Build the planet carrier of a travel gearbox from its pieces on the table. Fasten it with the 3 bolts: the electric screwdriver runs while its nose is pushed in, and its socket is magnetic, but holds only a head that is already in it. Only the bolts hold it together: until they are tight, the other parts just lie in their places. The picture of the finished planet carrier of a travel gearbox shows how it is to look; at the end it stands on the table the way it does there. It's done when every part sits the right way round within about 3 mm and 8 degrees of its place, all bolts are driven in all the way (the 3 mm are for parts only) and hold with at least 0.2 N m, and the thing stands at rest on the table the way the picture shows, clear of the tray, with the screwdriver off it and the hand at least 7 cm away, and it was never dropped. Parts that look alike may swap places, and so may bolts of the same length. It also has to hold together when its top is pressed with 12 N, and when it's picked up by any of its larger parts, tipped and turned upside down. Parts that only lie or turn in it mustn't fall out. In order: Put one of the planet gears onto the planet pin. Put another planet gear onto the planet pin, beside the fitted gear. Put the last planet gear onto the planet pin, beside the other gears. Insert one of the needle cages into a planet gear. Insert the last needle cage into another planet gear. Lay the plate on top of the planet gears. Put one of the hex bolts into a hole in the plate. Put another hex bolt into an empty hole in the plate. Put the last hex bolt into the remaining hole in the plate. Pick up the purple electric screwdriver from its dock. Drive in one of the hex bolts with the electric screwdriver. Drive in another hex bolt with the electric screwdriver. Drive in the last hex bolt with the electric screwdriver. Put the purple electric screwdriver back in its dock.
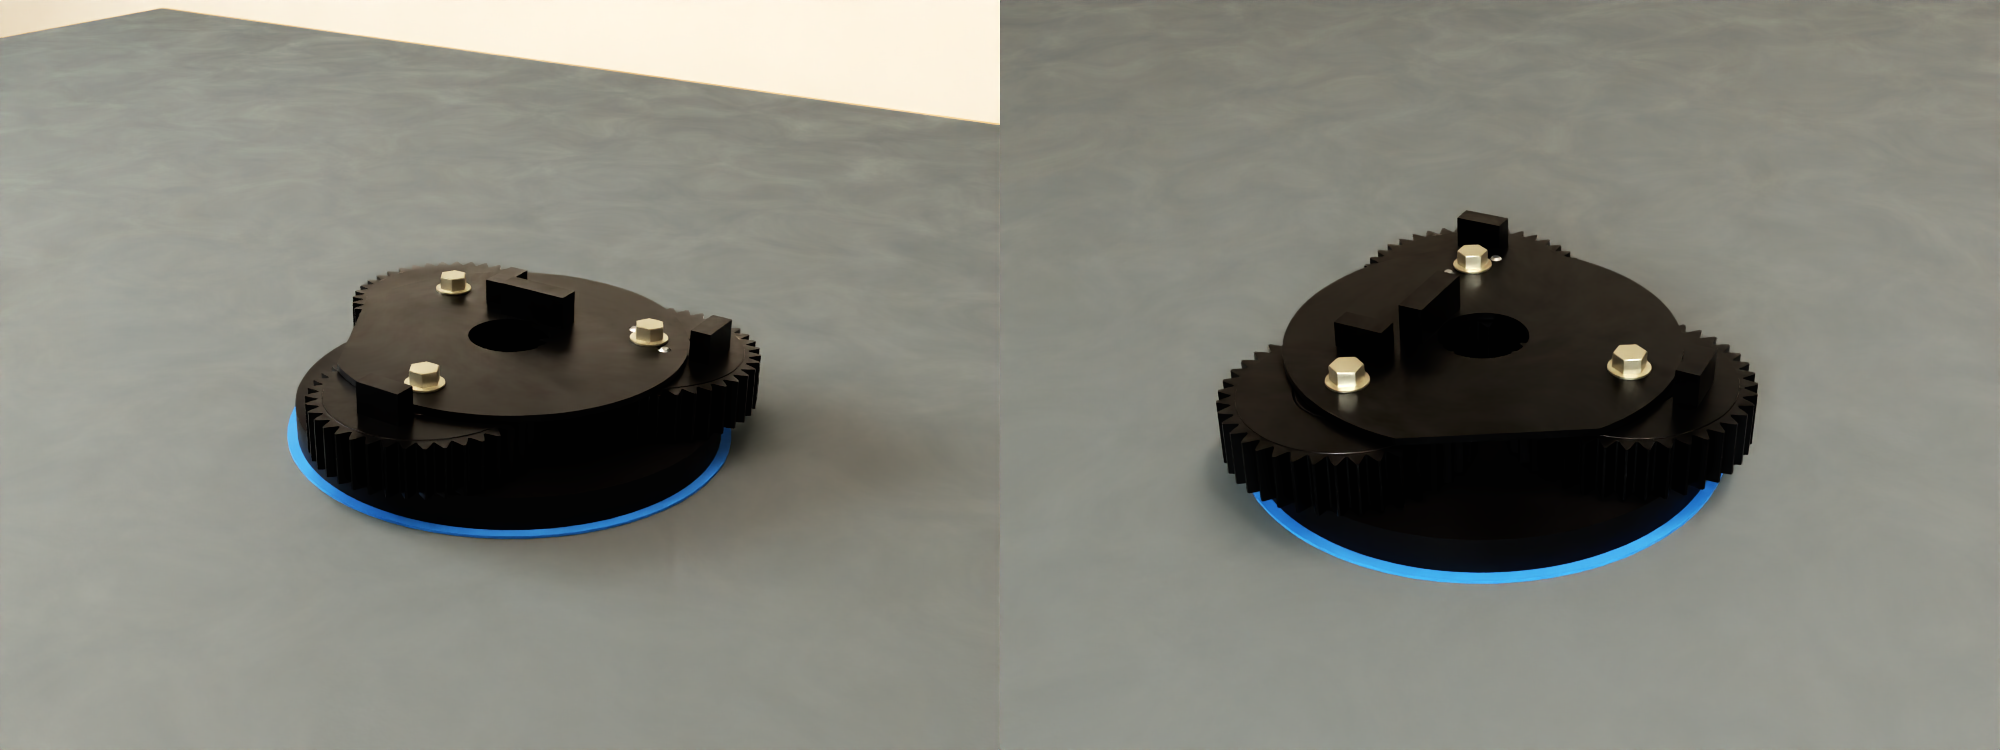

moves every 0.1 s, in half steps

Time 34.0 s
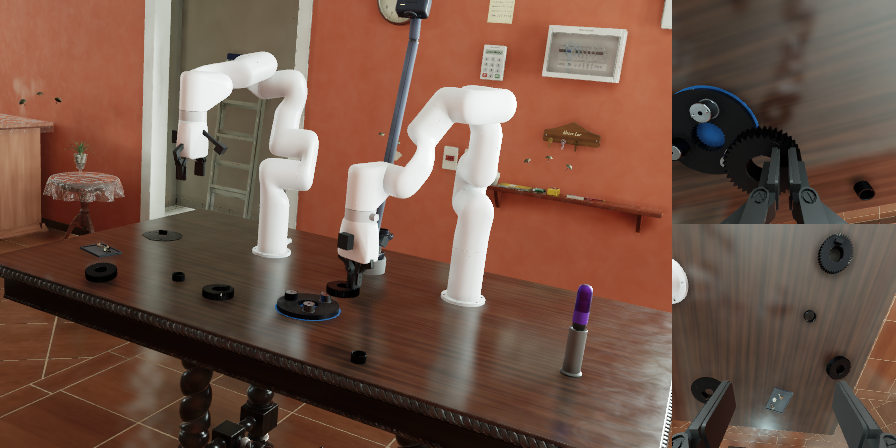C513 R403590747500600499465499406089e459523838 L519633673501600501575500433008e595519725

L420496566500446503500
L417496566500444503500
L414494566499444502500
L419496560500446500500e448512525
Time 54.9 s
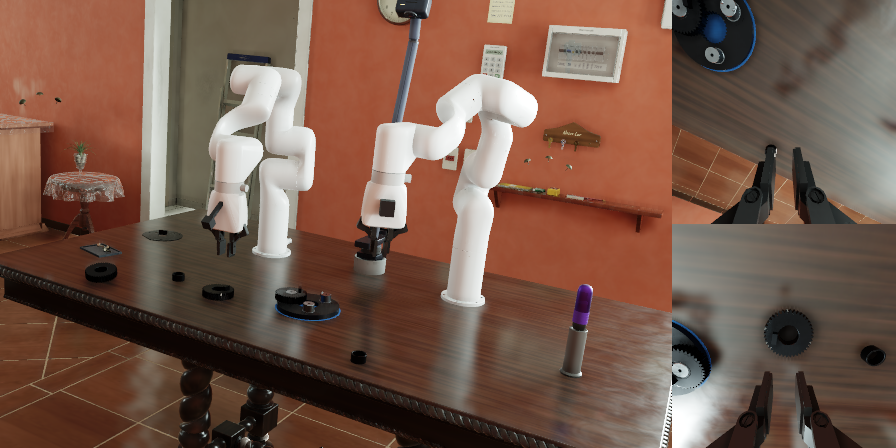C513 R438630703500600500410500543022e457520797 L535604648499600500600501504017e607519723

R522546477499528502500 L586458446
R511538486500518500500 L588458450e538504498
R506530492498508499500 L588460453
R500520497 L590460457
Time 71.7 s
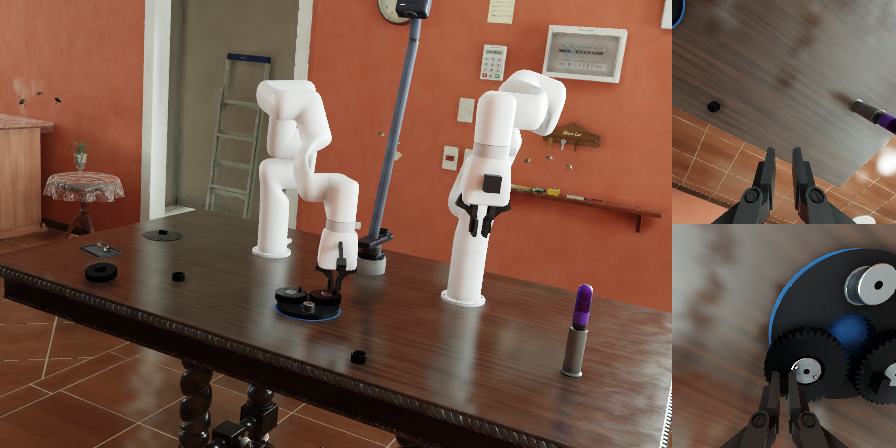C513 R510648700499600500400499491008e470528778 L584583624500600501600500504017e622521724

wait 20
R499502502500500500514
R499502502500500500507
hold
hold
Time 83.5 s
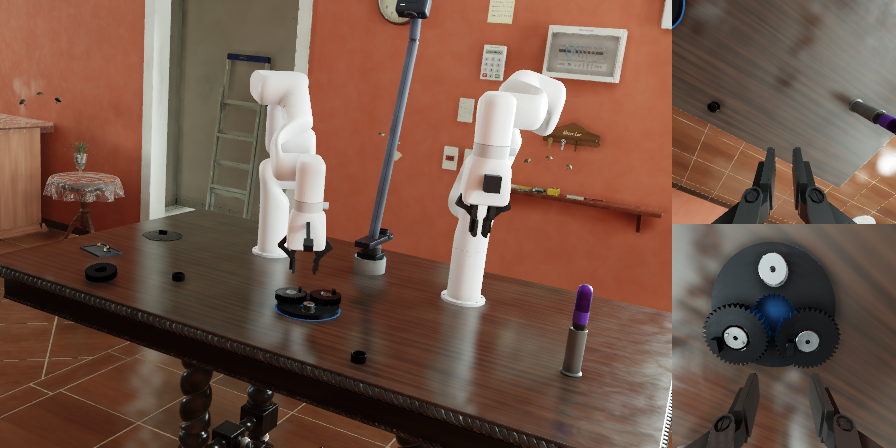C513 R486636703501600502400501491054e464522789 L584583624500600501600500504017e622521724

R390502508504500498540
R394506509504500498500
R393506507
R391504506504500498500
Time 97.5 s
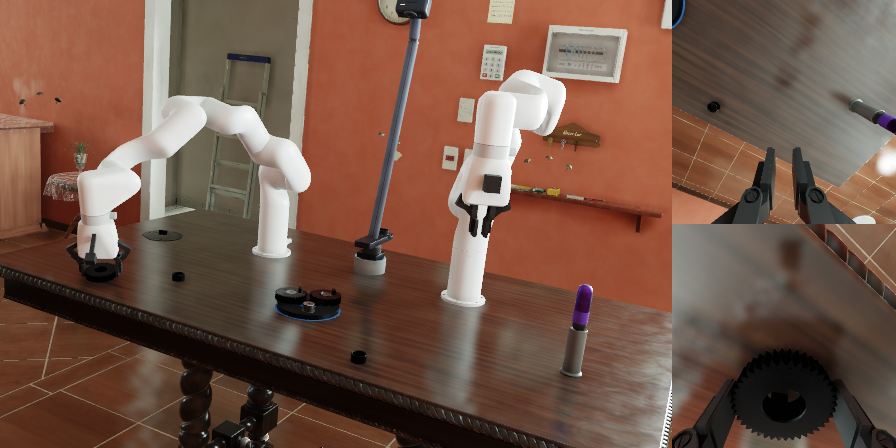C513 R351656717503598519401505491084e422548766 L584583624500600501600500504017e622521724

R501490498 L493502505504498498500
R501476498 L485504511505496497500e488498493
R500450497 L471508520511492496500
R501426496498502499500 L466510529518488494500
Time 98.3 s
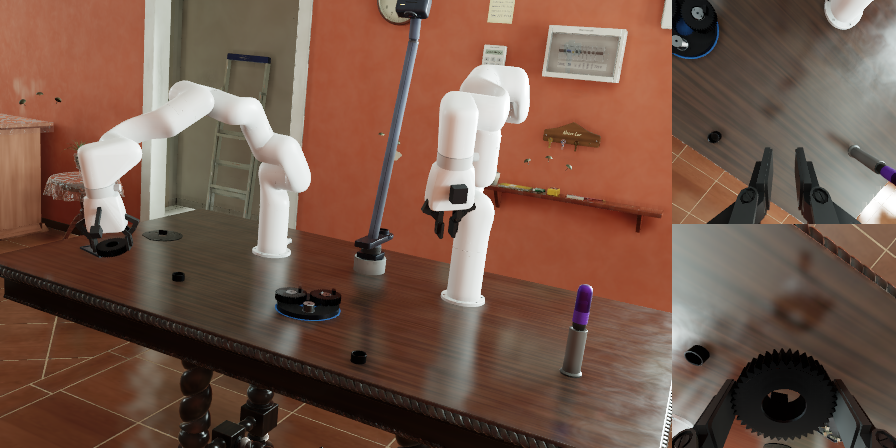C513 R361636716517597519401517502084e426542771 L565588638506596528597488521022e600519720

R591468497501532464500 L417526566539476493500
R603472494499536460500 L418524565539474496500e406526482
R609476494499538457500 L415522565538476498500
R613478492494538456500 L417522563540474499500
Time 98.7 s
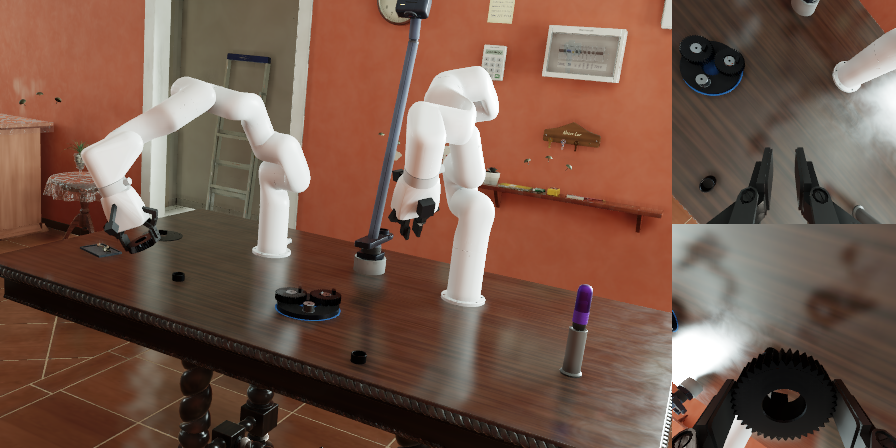C513 R382632715548587510414544527084e426539774 L548593652502584554591477533022e580524717

R613476489492538457500 L415520565540474502500
R610476490490538458500 L419520563539474503500e460524483
R611476491488538459500 L418524565539474506500
R611474491483538460500 L418526565539474509500
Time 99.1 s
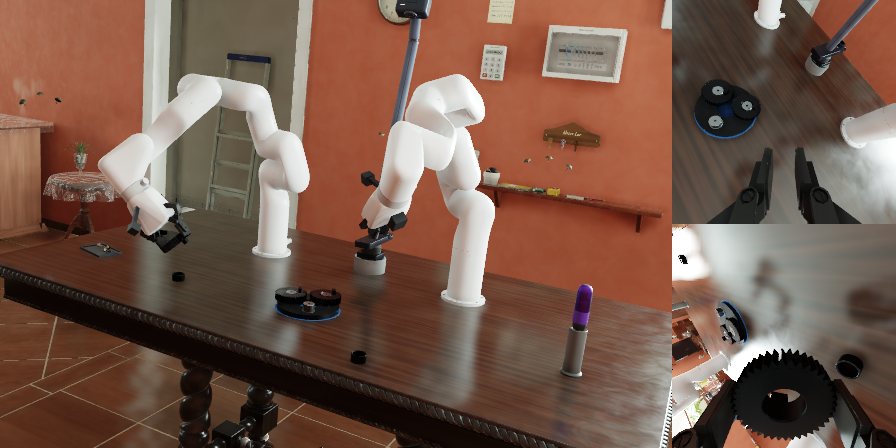C513 R406627712570570486440568542084e430532781 L530597666489566574585468542022e571529713

R609474491481538461500 L419524563539474509500
R607476493479538462500 L415520565539474512500e478514498
R606476491478538464500 L417520563537474512500
R607474490475538464500 L417520563535472514500
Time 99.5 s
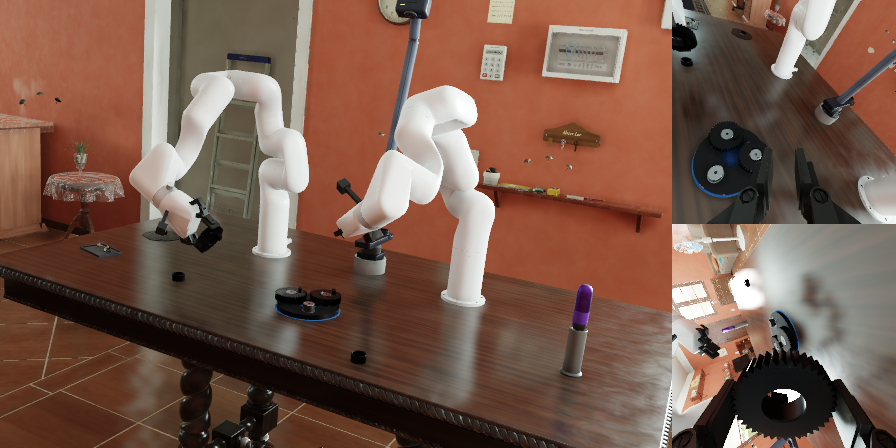C513 R428622710578545456473587542084e438525790 L513602679470542586580461547022e566532713

R606476491474538466500 L412522565537472515500
R604476493471538469500 L415522559536474516500
R598476495473536473500 L422522557532476518500e479512506
R589480496474532476500 L430518554529476519500
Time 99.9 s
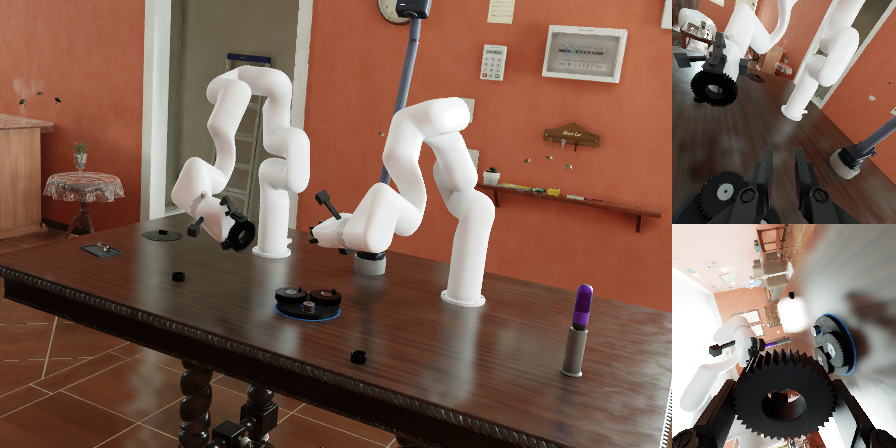C513 R449618708570518430502596527084e447521798 L495606692452516586576458550022e562534713

R571484496477526481500 L443514544524480515500
R557488497481520485500 L456512531518482512500
R543490499486516489500 L468508520514486509500
R531494500491510492500 L479506513509490505500
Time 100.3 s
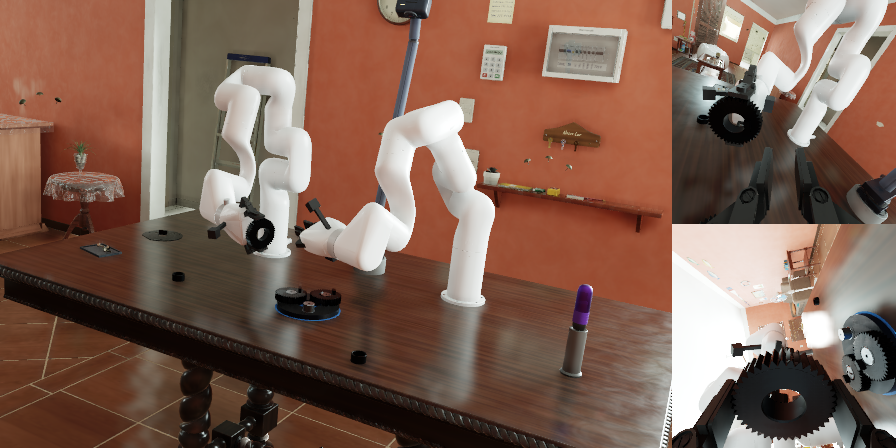C513 R460616707560502420514598513084e450520798 L486608699443502582574457552022e560536714

R516496500494506498500 L489502507505494504500
R508498499496504499500 L495502506
R504498501498502499500 L497500503502498501500
R503498500
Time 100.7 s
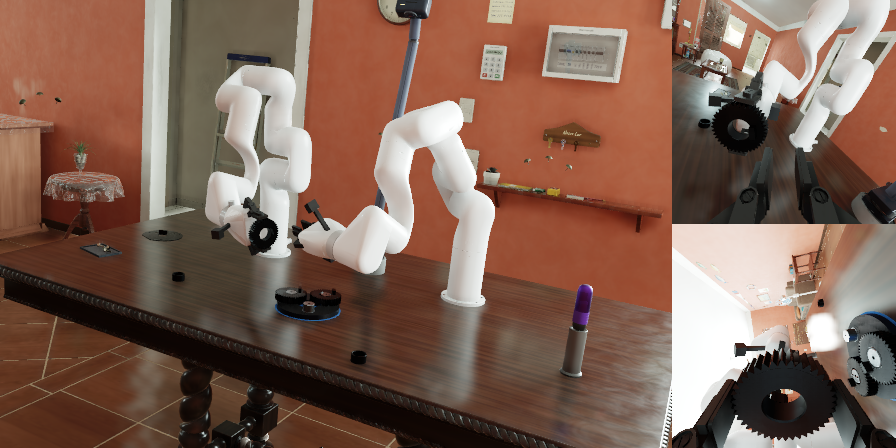C513 R461616707558500418515598511084e450520798 L485609700441499581573457553022e559536714

L500500500
hold
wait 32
L497500500
L489504501
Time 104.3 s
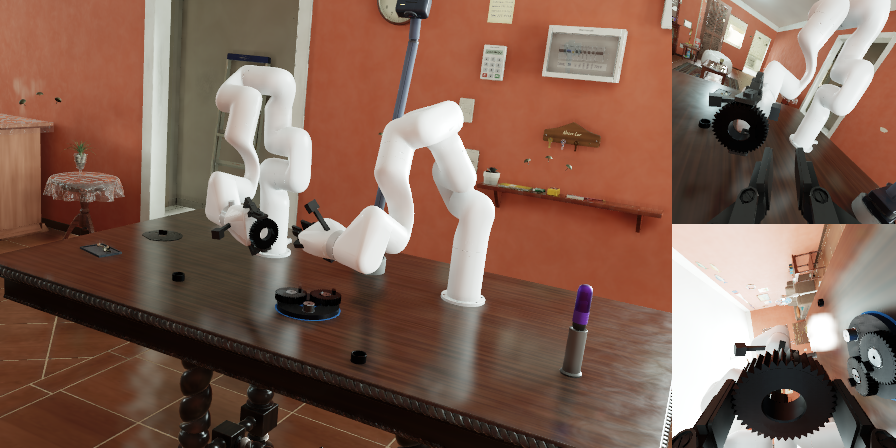C513 R461616707558500419515598511084e450520798 L485609700441499581573457553022e559536714

L475510502500502500500
L456514506e472524503
L444518508500502500500
L443518515
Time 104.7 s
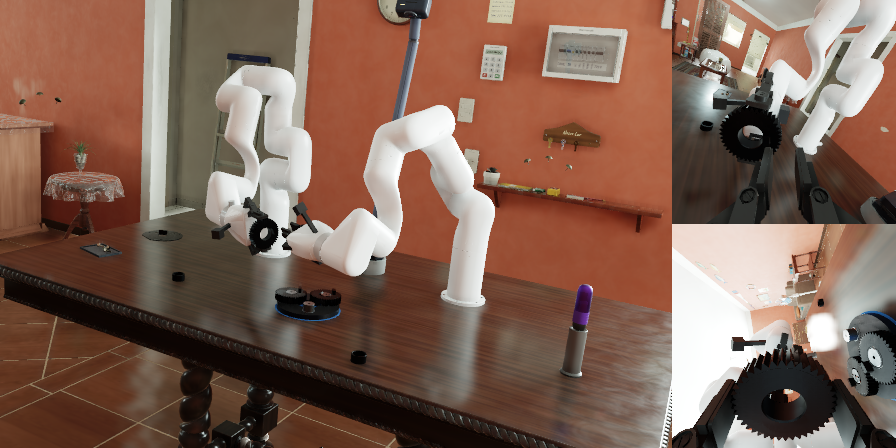C513 R462616707558500419515598511084e450520798 L477611701442500582574457552022e554540714

L452516517498500499500
L465510523
L477504522500500500500
L489502514
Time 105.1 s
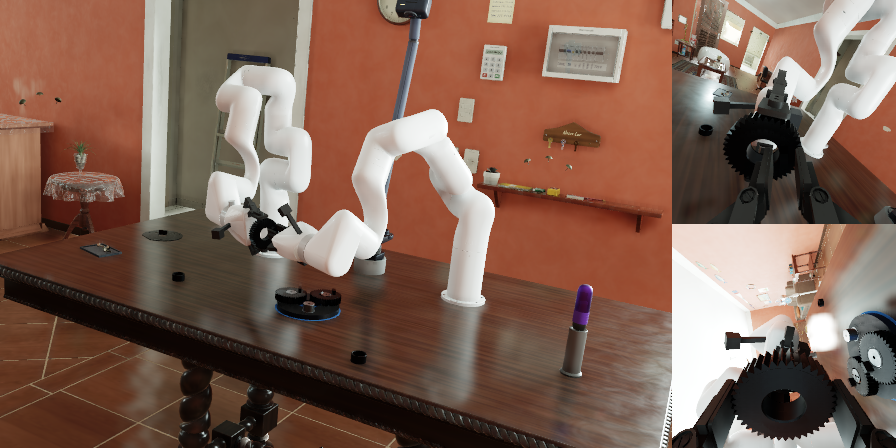C513 R461616707558500419515598511084e450520798 L469614705443500582574457552022e552543716

L495500506
hold
hold
L500500500500500500478
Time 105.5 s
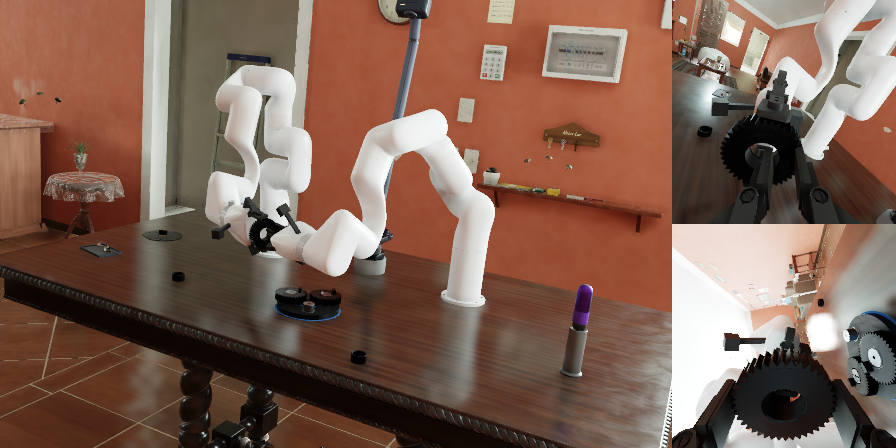C513 R461616707558500419515598511084e450520798 L468614706443500582574457552022e552542716

hold
hold
hold
hold
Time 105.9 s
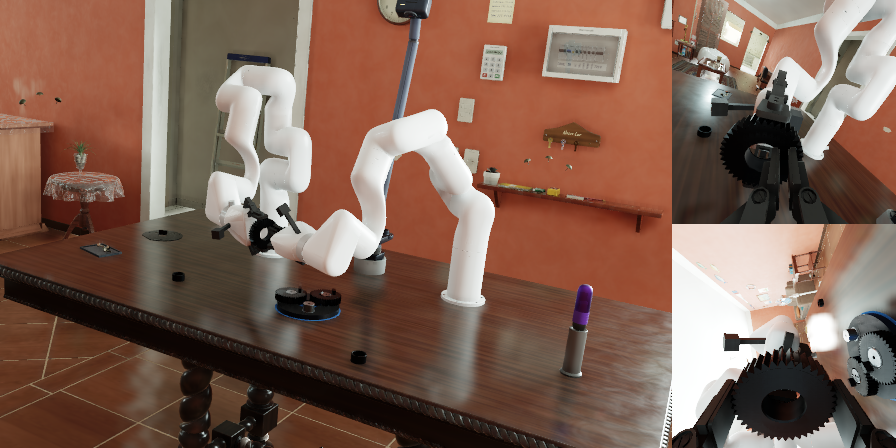C513 R461616707558500419515598511084e450520798 L468614706443500582574457552008e552542716

hold
hold
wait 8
R500500500500500500514
hold
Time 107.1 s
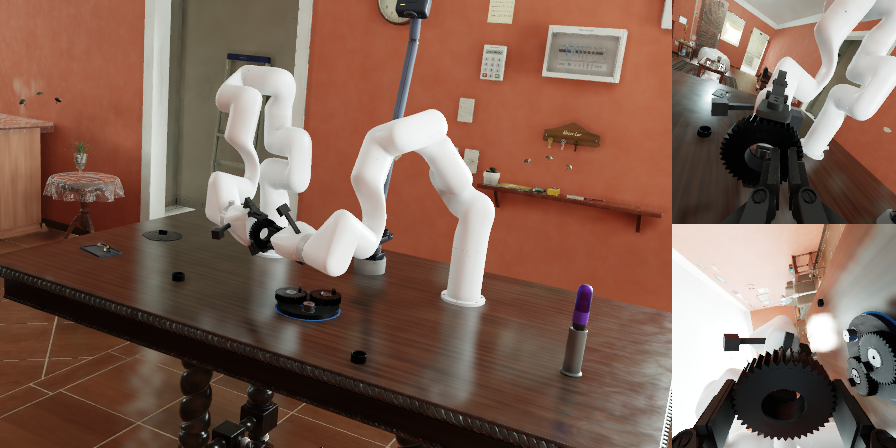C513 R462616707558500418515598511084e450520798 L468614706443500582574457552008e552542716

hold
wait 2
R499500502
L501496498
hold
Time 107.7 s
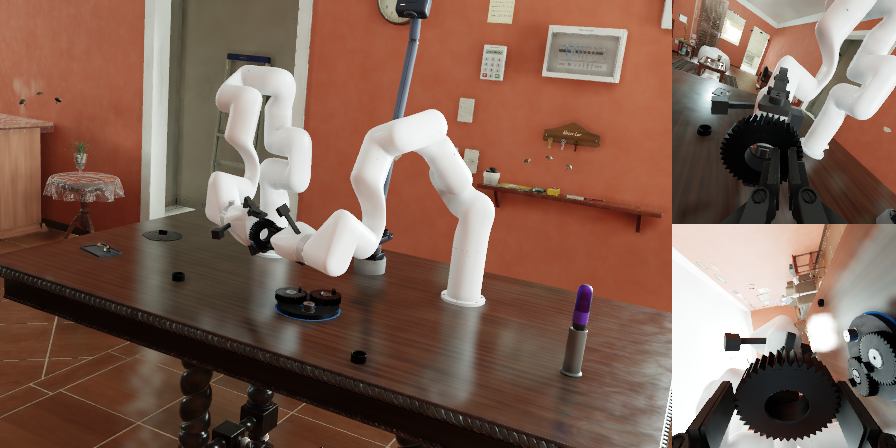C513 R462616707558500419515598511089e450520798 L468614706443500582574457552008e552542716

hold
hold
hold
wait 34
R495498509
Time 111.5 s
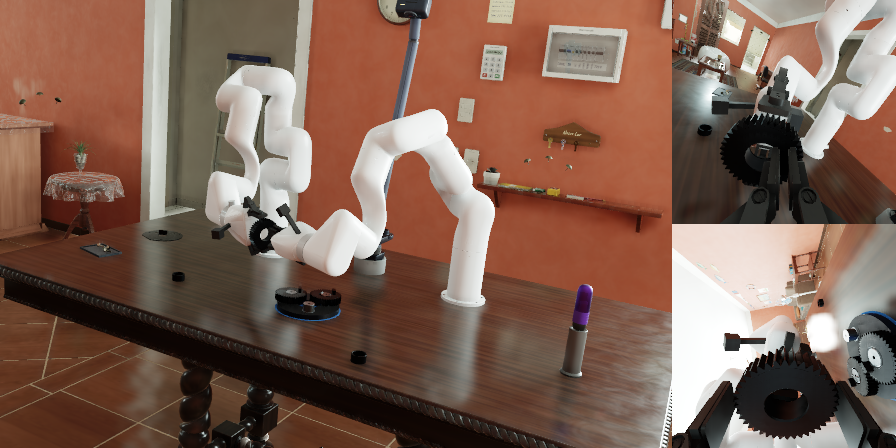C513 R461616707558500419515598511089e450520798 L468614706443501582574457552008e552542716

R486498520
R473500532
R466502542500498500500
R462506536506496505500
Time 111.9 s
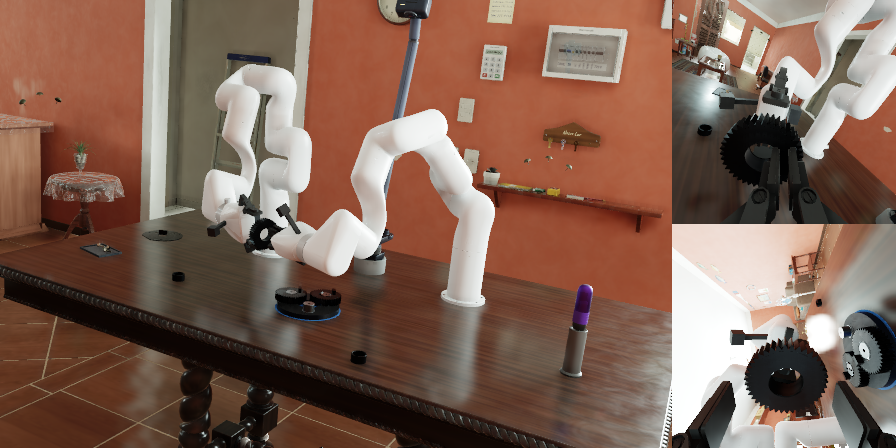C513 R458616712558501418515598511089e450520801 L468614706443501582574457552008e552542716

R462510523514492511500
R457514514525486520500
R450520510534482528500
R436524509539478537500
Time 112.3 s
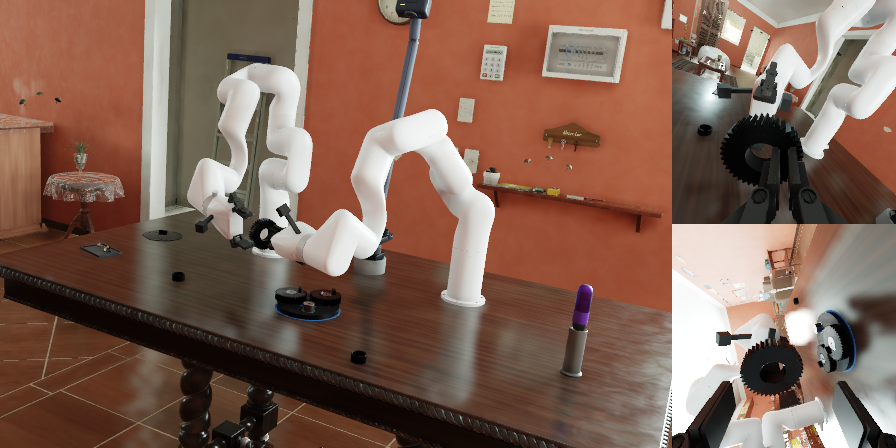C513 R448619718563521426501596528089e453519806 L468614706443501582574457552008e552542716

R429528511544474544460
R421528510545474550460
R421530510545474553460
R421530510542472556500
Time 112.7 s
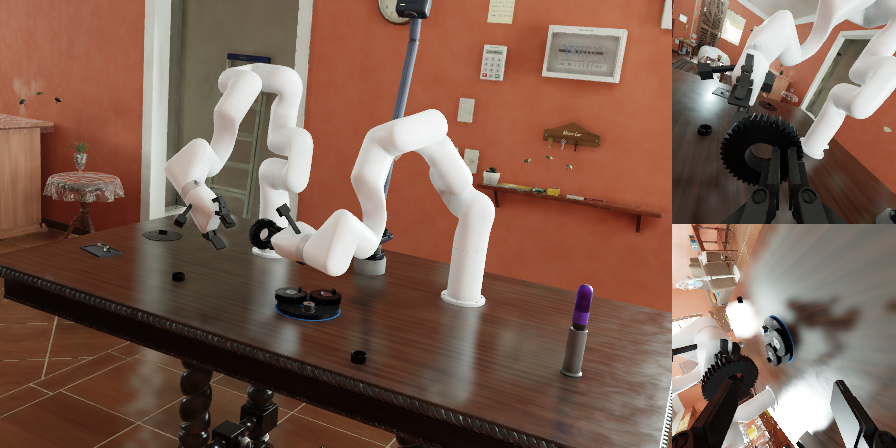C513 R435624720562557446469581550086e455519807 L468614706443501582574457552008e552542716

R421526510540472559466
R419524511537474559500 L501498498497504497500
R419526511534474559500 L504500498491510495500
R422528513528474557500 L508500494484518492500
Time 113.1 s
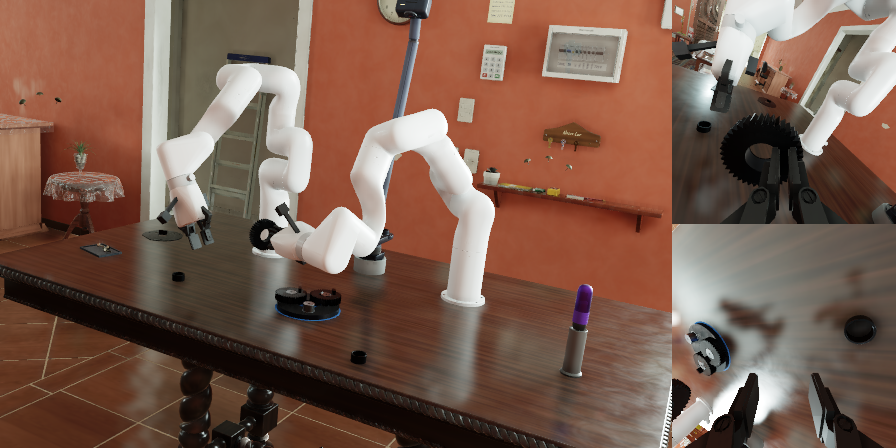C513 R415631724536591481430540559047e453519803 L469614706445505584574457551008e552542716

R429528511524476556500 L510504490476526488500e489510504
R441534508519480547500 L516506484467534486500
R457536501513484537500 L518508481460540485500
R475538502509490523500 L521512478455544486500
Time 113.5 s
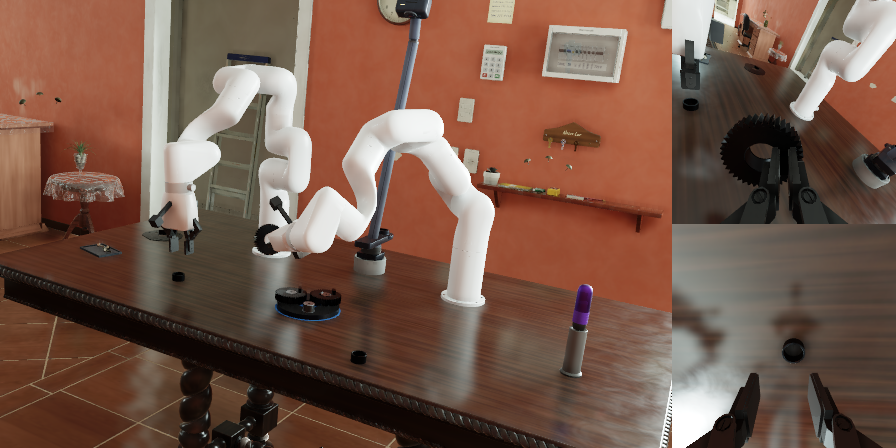C513 R403636726508600496415509551048e451520800 L472616704464526590580459544008e549545717

R490532500504494511500 L521512478455546489500
R497524500 L521512478454548493500
R498514499500500503500 L520512475451550496500e482518519
R501506498 L518510476452548502500
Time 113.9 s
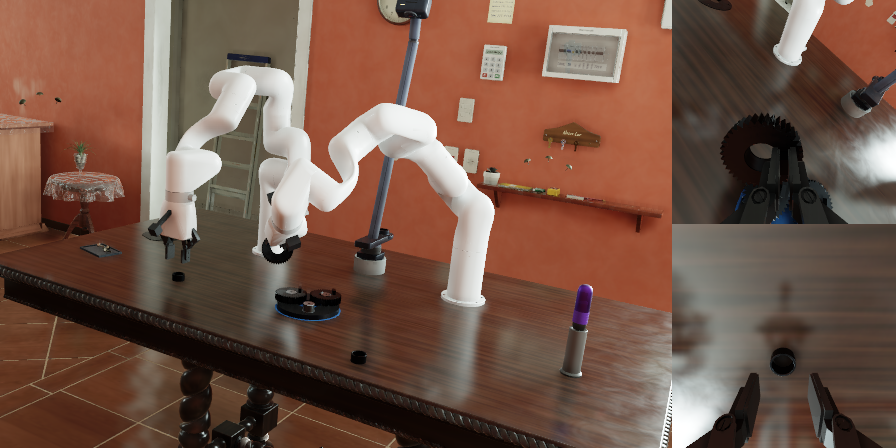C513 R401642726501600500413501549048e448521797 L476619699497558582589465528008e546548719

L518512476454550506500
L519512471455552510500
L519510471457552514500
R500500500 L519510471460554517500e514476558
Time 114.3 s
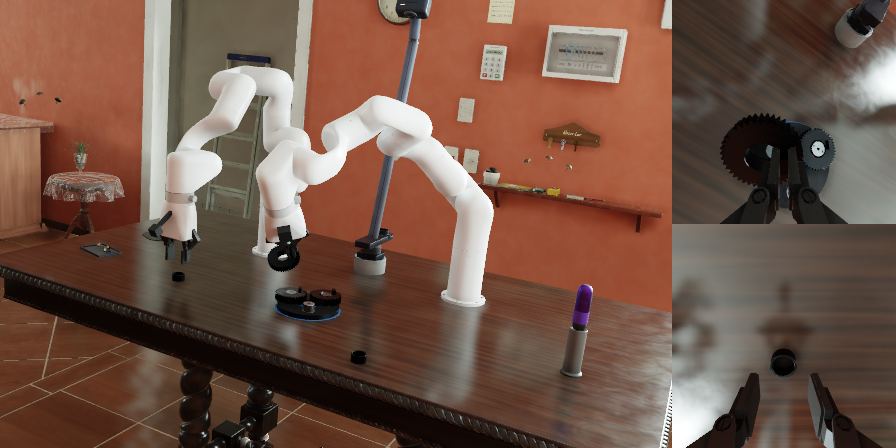C513 R401643726500600500413500549048e448521797 L480622694519581555597475504008e546547728

L517508470462556521500
L517510470468556523500
L520508467471558525500
L522510467475560524500e547460541
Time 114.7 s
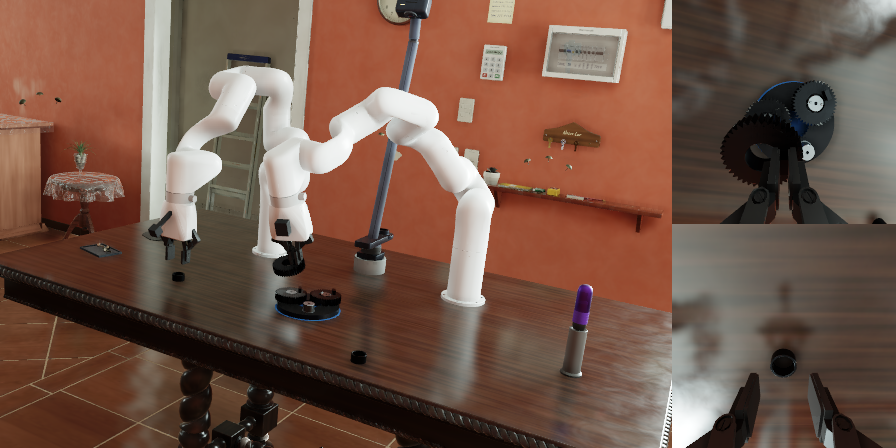C513 R401643726500600500413500549048e448521797 L483625687520595524594487469008e552540739

L521510468480562525500
L522510467488562521500
L525510464492566519500
L524512468496568515500
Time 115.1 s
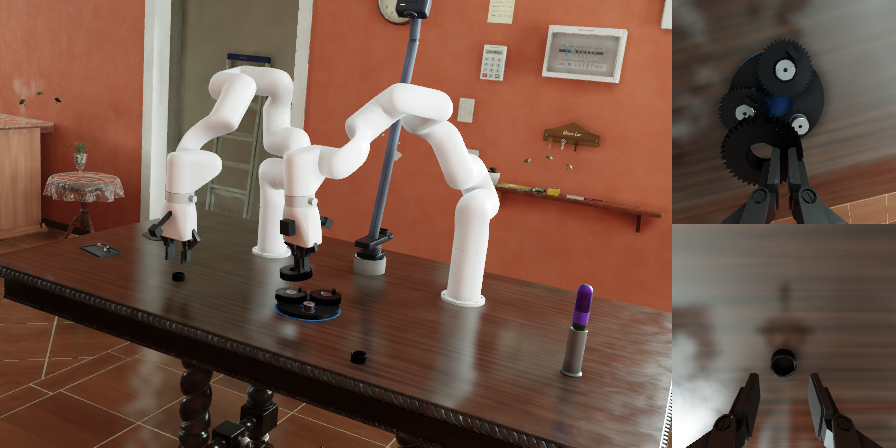C513 R401643726500600500413500549048e448521797 L489629679509600503568496427008e562532741

L521510471498568512500e528480485
L520510470500566510500
L521512468501562508500
L518518476502552507500
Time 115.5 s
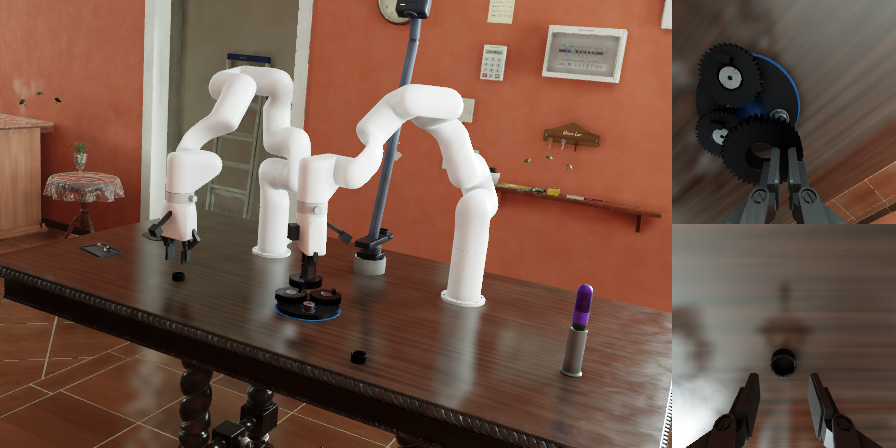C513 R401643726500600500413500549048e448521797 L493632673502600500526499403008e566529737

L513524485501540506500
L509528489502524504500
L504524495500510503500
L501516498
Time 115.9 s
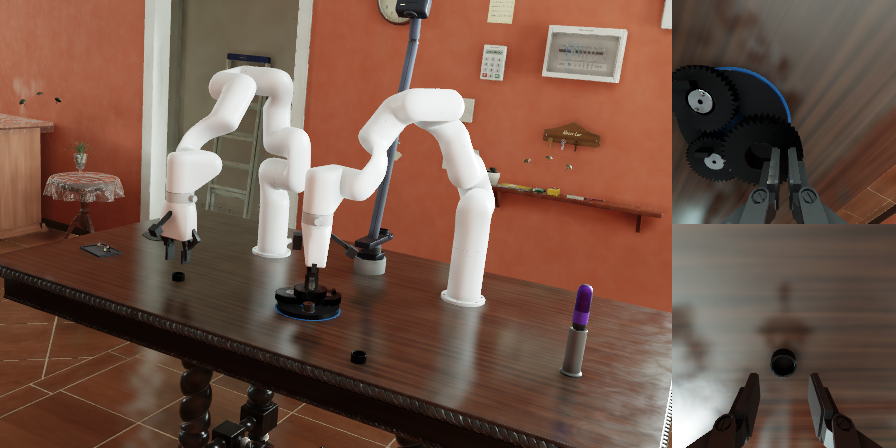C513 R401643726500600500413500549048e448521797 L495638670499600500506500400008e566529734

L500508500
L501502498
hold
hold
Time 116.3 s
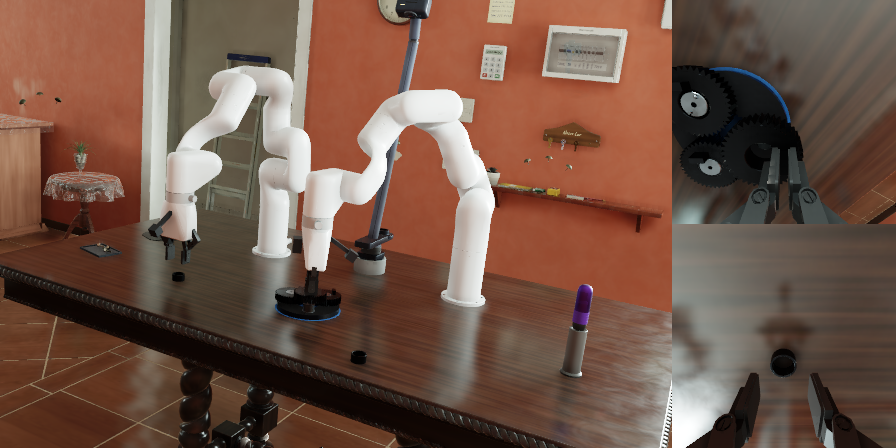C513 R401643726500600500413500549048e448521797 L495639670499600499506499400008e565529735

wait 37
L500498500503502500500
L500502500
L500506500503502500500
L497506500
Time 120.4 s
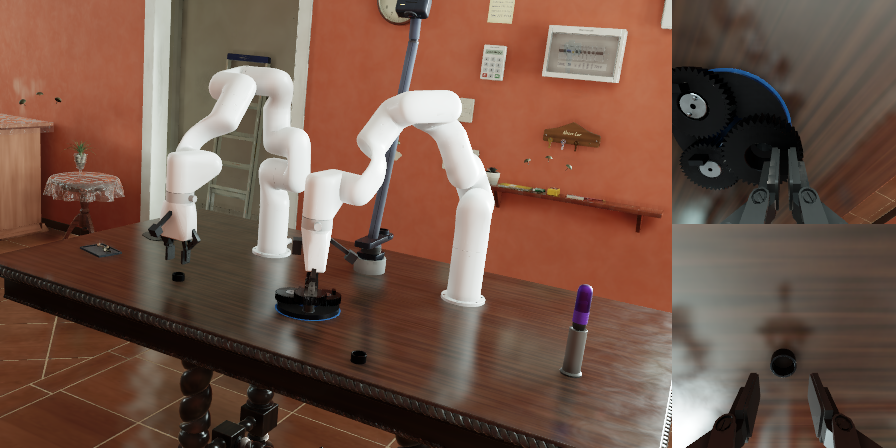C513 R401643726500600500413500549048e448521797 L495641671499600501505501400008e564530734

L498504499
L497506500
L500510500
L500514500
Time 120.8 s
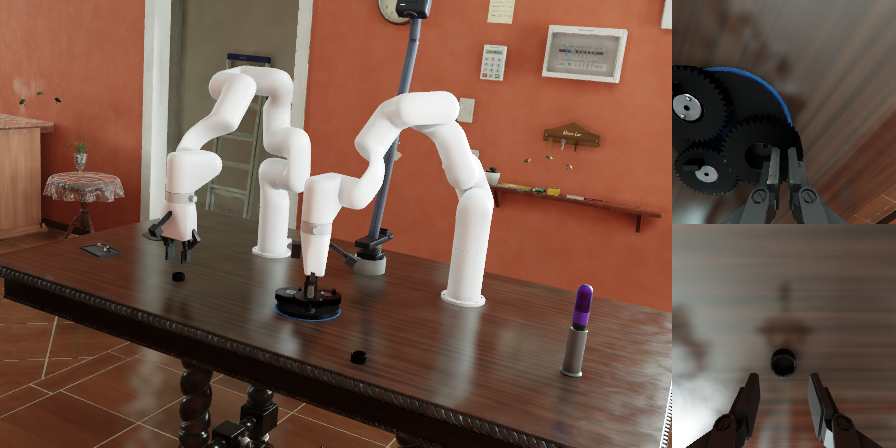C513 R401643726500600500413500549048e448521797 L494643670499600501505501400008e563531734

L500514500
L500514500e489508504
L500510500
L500506500
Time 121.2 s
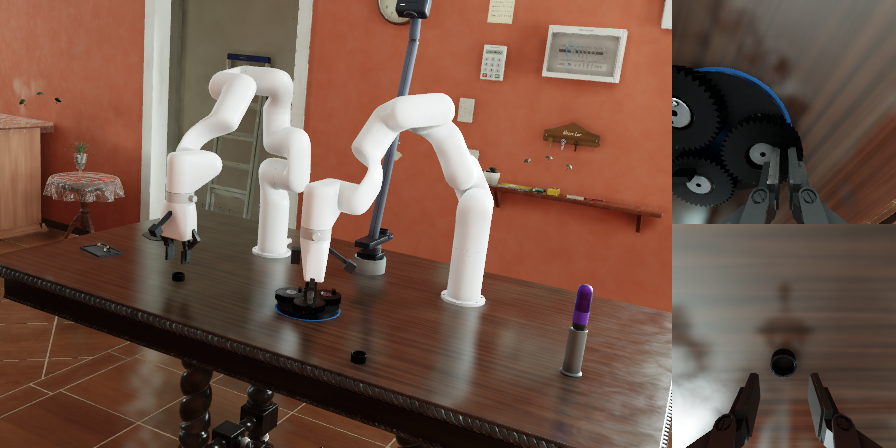C513 R401643726500600500413500549048e448521797 L494647670499600501505501400008e560533734

L500504500502498501500
L503504500502486501500
L506502499500476500500
L507502501500472500500
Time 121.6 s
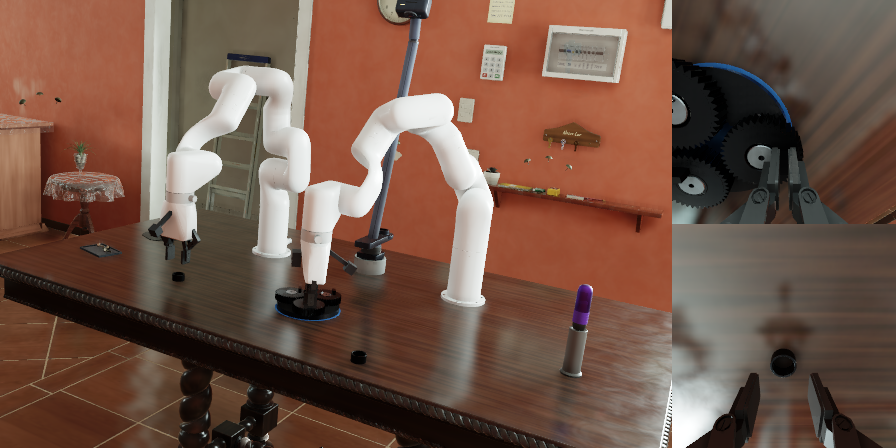C513 R401643726500600500413500549048e448521797 L495648670499600501514501401008e560533735

L506502502500478500500
L502502501501500498500
L497502500501520498500
L497504500500528500500
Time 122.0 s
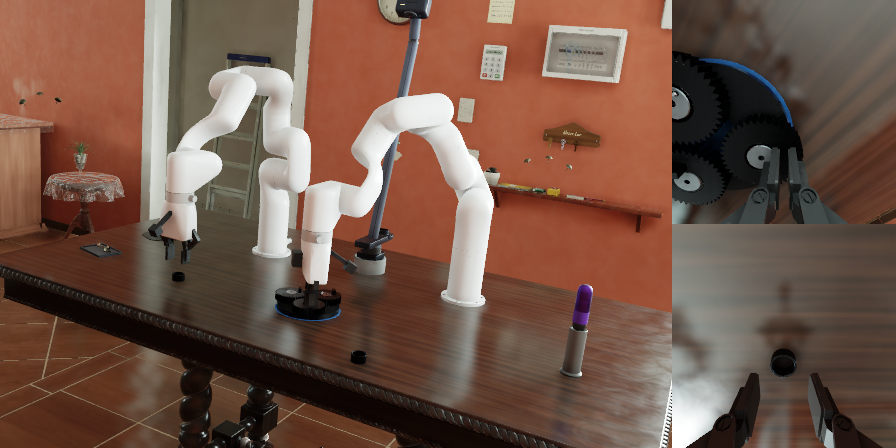C513 R401643726500600500413500549048e448521797 L495648670499600501516501401008e560533735

L497504500500524500500
L499502502501514498500
hold
L502502501
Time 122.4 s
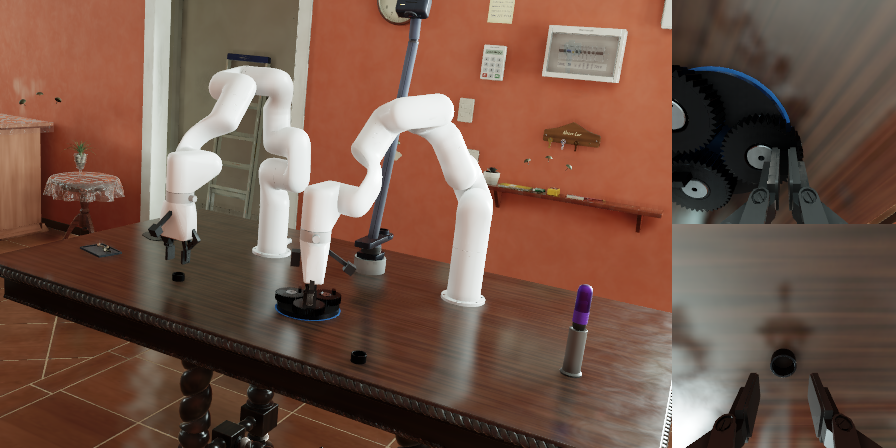C513 R401643726500600500413500549048e448521797 L494648670499600501505501400008e560533734

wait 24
L502502501501502498514
L502502501501502498509
hold
hold
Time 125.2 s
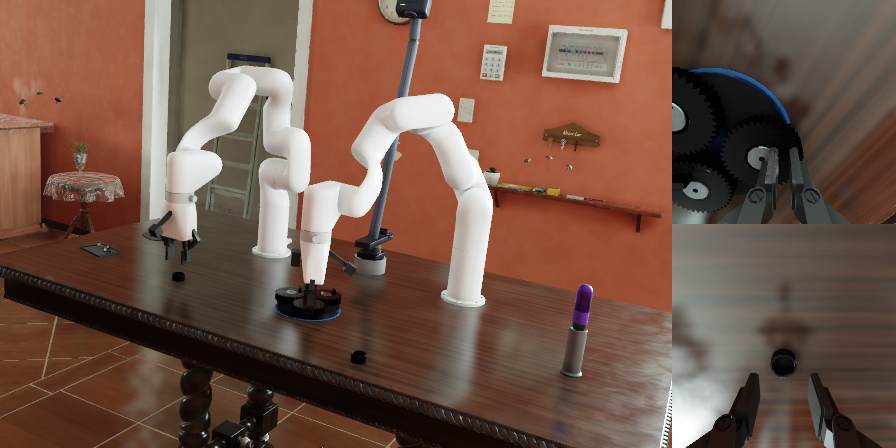C513 R401643726500600500413500549048e448521797 L495648670499600501504501400016e560533734

hold
hold
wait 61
L500500500
L498490499
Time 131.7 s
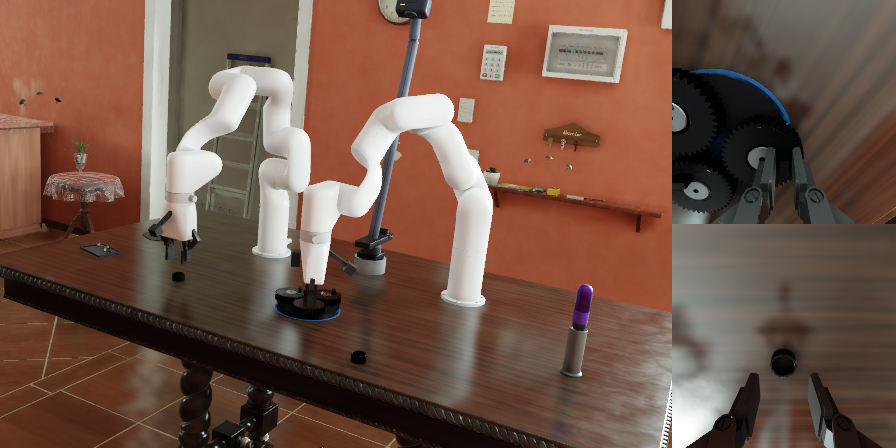C513 R401643726500600500413500549048e448521797 L495648670500600501504501400017e560533734

L500476497
L502456488499502502500e520486504
L509448479499506502531
L519454458500512500500
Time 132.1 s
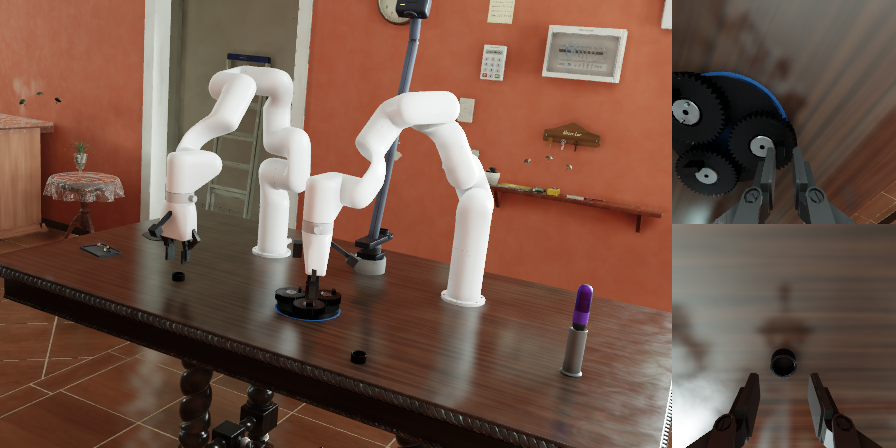C513 R401643726500600500413500549048e448521797 L495640669499600501502501400017e564530734

L532468436501516498500
L542484418501522498500
L549494406500524500500
L552502406500526500500e487512463
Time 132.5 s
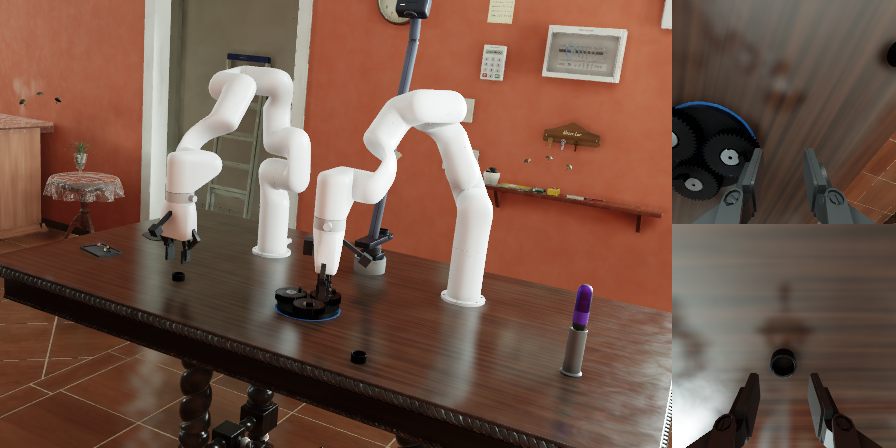C513 R401643726500600500413500549048e448521797 L504636652500600501487501401044e564530727

L550502409500526500500
L548498405499526502500
L550494401500526500500
L546494406500526500500
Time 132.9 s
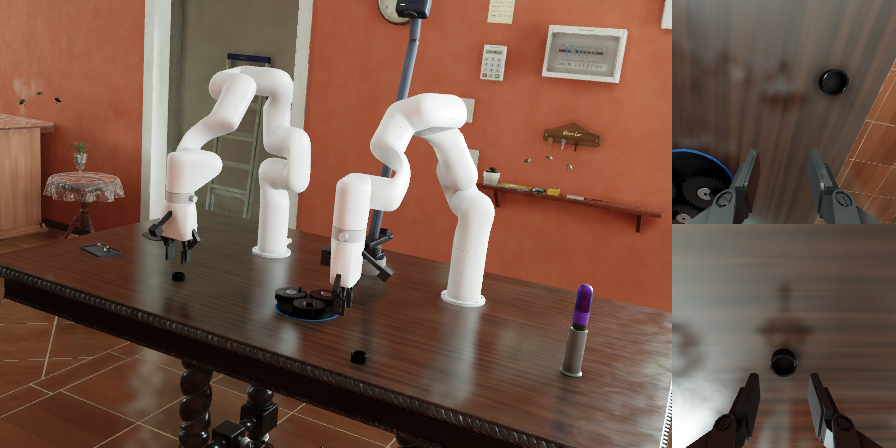C513 R401643726500600500413500549048e448521797 L513636634499600501470501404048e562533717

L545502410498524499500
L542516423497520500500e487526456
L529524443499516502500
L517530467500510500500
